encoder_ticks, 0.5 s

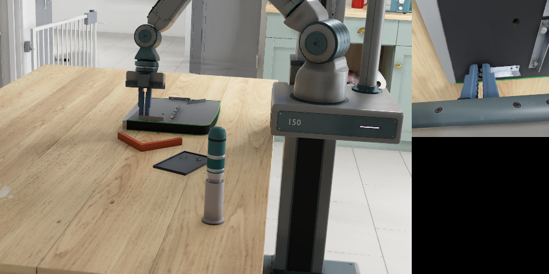R joints 117 47 24 103 -7 35 -94, 24 -504 47, 23 1 -97, 1 100 1, 6. Torso joints 506. Base. Camera 1964 -151 581, -95 -8 -29, -10 99 4
3383,2588,2316,3217,1968,2451,977,6,506,0,0,2048

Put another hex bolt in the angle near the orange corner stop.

3382,2588,2316,3219,1968,2447,977,22,506,0,0,2048
